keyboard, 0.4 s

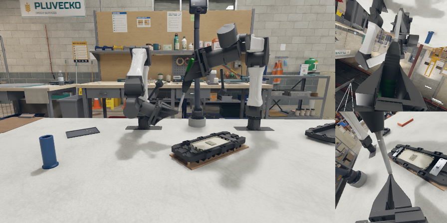R 35 172 758, 90 43 5, -5 20 -98, 1. L 82 31 727, -90 27 34, -31 12 -94, 35. Camera 312, 0 22 98, 100 0 0

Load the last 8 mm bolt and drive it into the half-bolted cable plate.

R> f2 j1 x1 L> x10
